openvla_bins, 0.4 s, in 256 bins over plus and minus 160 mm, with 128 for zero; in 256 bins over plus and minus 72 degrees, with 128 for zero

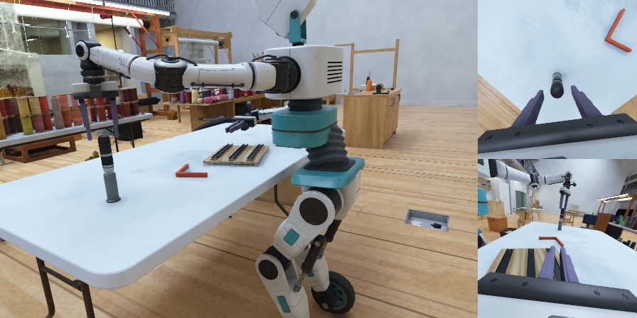R -46 -145 1610, -52 39 -76, -84 -10 53, 13. L -440 -79 1048, 5 96 26, 92 -15 35, 70. Base. Camera 409, -5 -96 -26

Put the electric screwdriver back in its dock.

128 128 128 128 128 128 25 126 91 118 128 128 128 140 128 128 128
